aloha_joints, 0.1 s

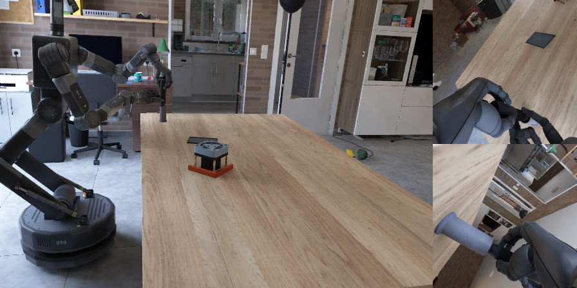R joints 24 0 -52 93 -47 -35 -27, 546 90 131, 97 -23 -4, 23 97 4, 23, tips 14 27 124, 23 65 125, 5 66 124, -10 43 56, -22 42 51. L joints 63 21 -41 96 46 -94 19, 548 81 211, -4 4 -100, -87 49 5, 24, tips 15 -26 124, 24 -62 125, 6 -68 125, -10 -44 56, -22 -42 51. Torso joints 269. Base. Camera 379 -1979 536, 23 92 -31, 97 -22 5
[1.107, 0.363, -0.720, 1.679, 0.799, -1.640, 0.329, 0.25, 0.015, -0.026, 0.124, 0.024, -0.062, 0.125, 0.006, -0.068, 0.125, -0.010, -0.044, 0.056, -0.022, -0.042, 0.051, 0.427, 0.000, -0.908, 1.632, -0.825, -0.609, -0.469, 0.24, 0.014, 0.027, 0.124, 0.023, 0.065, 0.125, 0.005, 0.066, 0.124, -0.010, 0.043, 0.056, -0.022, 0.042, 0.051, 0.269, 0.000, 0.000, 0.000]

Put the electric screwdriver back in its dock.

[1.102, 0.365, -0.724, 1.680, 0.793, -1.636, 0.328, 0.09, 0.014, -0.051, 0.115, 0.023, -0.057, 0.124, 0.005, -0.053, 0.119, -0.010, -0.044, 0.056, -0.021, -0.041, 0.052, 0.420, -0.002, -0.903, 1.623, -0.841, -0.598, -0.457, 0.08, 0.015, 0.051, 0.116, 0.022, 0.053, 0.122, 0.005, 0.051, 0.118, -0.010, 0.043, 0.056, -0.021, 0.041, 0.052, 0.269, 0.000, 0.000, 0.000]
